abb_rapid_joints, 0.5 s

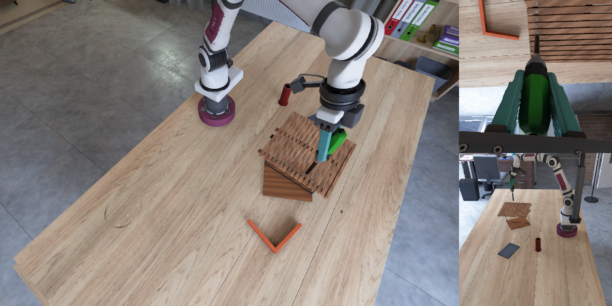R joints 21 21 75 -19 79 -34, 460 -164 324, 28 -5 -96, 18 98 0, 31. Camera 410 -489 725, -28 41 -87, 82 57 0
MoveAbsJ [21.1,21.2,75.4,-19.1,78.8,-34.2], vmax, fine, tool0;
g_MoveTo 30.7;

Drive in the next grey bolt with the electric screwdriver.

MoveAbsJ [21.1,20.6,77.8,-18.2,76.5,-33.5], vmax, fine, tool0;
g_MoveTo 0.2;
